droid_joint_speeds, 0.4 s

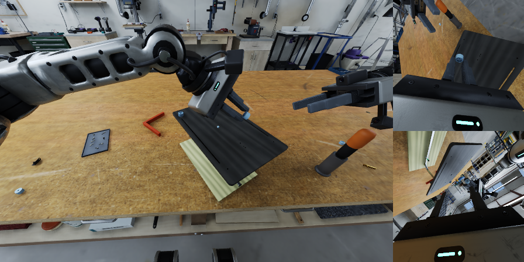R joints 105 82 -101 94 -19 80 -55, 395 -281 268, 0 94 -35, -88 17 44, 50. L joints 96 23 -80 107 -83 51 -59, 387 -119 257, 7 -75 -65, -55 52 -66, 16. Torso joints 318. Base. Head -2 42. Camera 123 -3 438, 74 -3 -67, -3 -100 0

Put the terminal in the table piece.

[0.16, -0.03, 0.13, -0.65, -0.59, 0.77, 0.79, 0.54, 0.24, -0.58, -0.13, -0.36, -0.14, 0.38, -1.31, 1.00, 0.000, 0.000, 0.000, 0.000, 0.00, 0.00]
